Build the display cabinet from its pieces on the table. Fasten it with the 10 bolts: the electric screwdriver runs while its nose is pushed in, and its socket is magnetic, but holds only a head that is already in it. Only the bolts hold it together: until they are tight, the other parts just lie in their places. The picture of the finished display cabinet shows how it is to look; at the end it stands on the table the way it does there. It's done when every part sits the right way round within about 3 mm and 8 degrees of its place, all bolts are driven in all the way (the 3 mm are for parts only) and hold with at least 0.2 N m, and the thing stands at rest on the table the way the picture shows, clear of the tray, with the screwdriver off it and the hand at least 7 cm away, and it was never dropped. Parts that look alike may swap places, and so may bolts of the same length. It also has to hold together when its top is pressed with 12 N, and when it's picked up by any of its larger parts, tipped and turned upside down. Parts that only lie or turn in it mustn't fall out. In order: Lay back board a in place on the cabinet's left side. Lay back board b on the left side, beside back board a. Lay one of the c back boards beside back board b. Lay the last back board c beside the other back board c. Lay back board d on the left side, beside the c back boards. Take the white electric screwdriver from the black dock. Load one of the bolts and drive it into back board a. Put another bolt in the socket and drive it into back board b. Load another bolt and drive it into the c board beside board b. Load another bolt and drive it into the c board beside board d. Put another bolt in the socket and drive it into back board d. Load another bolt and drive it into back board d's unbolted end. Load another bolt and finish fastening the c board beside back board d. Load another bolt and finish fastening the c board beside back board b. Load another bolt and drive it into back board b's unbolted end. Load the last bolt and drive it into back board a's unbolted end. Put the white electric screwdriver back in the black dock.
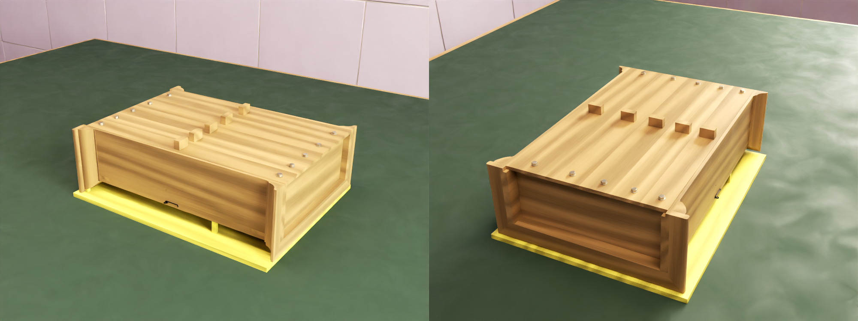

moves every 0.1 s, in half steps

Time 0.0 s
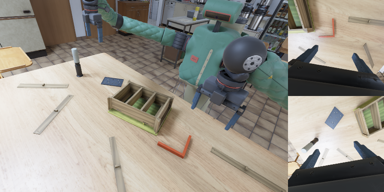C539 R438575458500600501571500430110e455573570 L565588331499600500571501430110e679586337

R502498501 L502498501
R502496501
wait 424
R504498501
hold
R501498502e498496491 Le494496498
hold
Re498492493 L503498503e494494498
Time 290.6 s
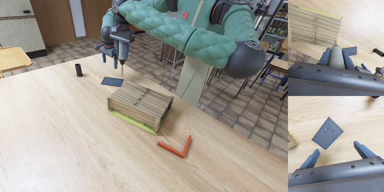C539 R453629483501600500423500564110e441571610 L481583425499600501412499547037e585544355

R525518436 L580492447e582498472
R518516447 L572494453
R511516466 L558494462
R508516484 L547494471
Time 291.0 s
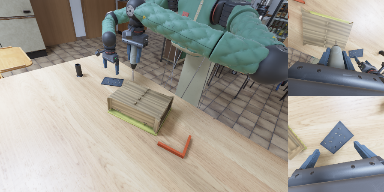C539 R457634471500600501423500564110e441576597 L498583413499600501412499547037e604543349

R503510497 L534498480
L524502488
L512500495
hold
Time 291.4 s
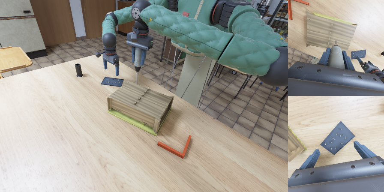C539 R457635470500600500423500564110e441577597 L502584410500600501412499547037e611543348

hold
hold
hold
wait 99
R502496501500498500460
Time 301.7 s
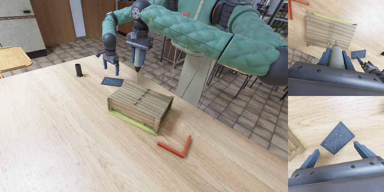C539 R457635470500600500423500564110e441577597 L502584410500600501412499547037e611543348

R506494502500494500460
R510494503499488502460
R512498501499474502460
R513504499500460500460
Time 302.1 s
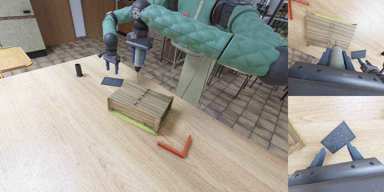C539 R459635470500600500414500551057e441576596 L502584410500600501412499547037e611543348

R513510499500446500460
R510512501500438500463e497488489
R510510503500432500500
R508508500500430500500
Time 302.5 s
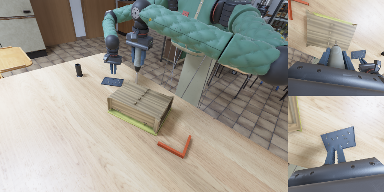C539 R462638470500600500400500505009e440573595 L502584410500600501412499547037e611542348

R508508500500428500500
R506506500500430500500
R508504500501430498500
R510504501501430498500
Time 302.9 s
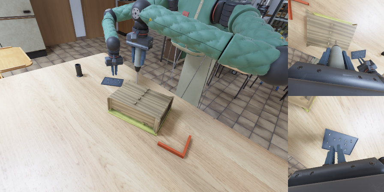C539 R464640471500600500412501452009e439570594 L502584410500600501412499547037e611542348

R510506503498428499500
R510506503498430499500
R508506502500430500500
R508506502500428500500e492484483
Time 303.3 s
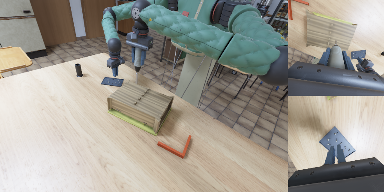C539 R465642471500600500450500413009e438568593 L502584410500600501412499547037e611542348

R508506502500428500500
R508506502500430500500
R508506500500428500500
R508506500500428500500
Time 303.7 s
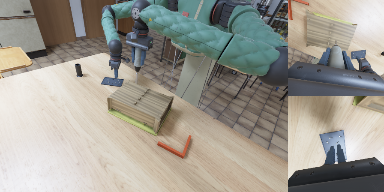C539 R466644472500600500496500400009e436564591 L502584410500600501412499547037e611543348

R508506502500430500500
R508506502500430500500
R510508501500430500500
R510508501500430500500
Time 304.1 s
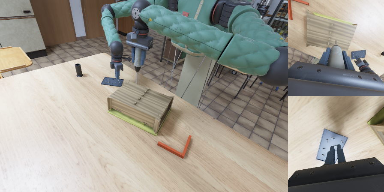C539 R467646471500600500554500416009e436562589 L502584410500600501412499547037e611543348

R508508500500430500500e497486481
R510508501500432500500
R510508501500438500500
R508510502500446500500
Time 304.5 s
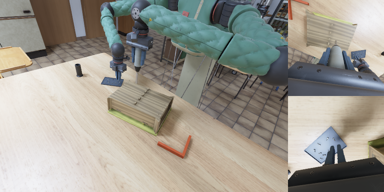C539 R468649471500600501588500452009e435559587 L502584410500600501412499547037e611543348

R504508501500458500500
R504508501500468500500
R503510503500480500500
R501512504500490500500
